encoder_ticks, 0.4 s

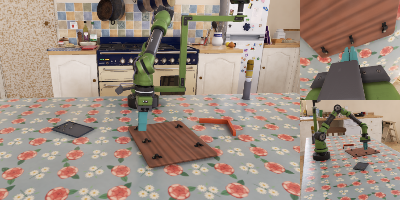R joints -27 36 -39 102 -139 -56 79, 442 -33 66, 6 -6 -100, 100 5 5, 6. Camera 1259 -83 433, -95 9 -31, 9 100 1
1746,2459,1608,3203,462,1410,2950,6

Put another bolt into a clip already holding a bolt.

1583,2520,1538,3183,406,1413,2995,0
